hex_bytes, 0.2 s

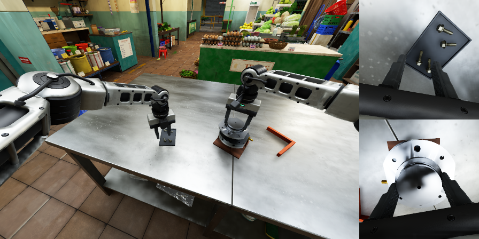R 241 371 416, 0 100 -1, -85 0 53, 69. L -77 449 425, 0 100 -1, 93 0 38, 44. Base. Head 0 40. Camera 496, 0 64 77, 100 0 0

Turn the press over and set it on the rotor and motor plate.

8017A489D80080080076A8037FC80280080080099F800800800800800
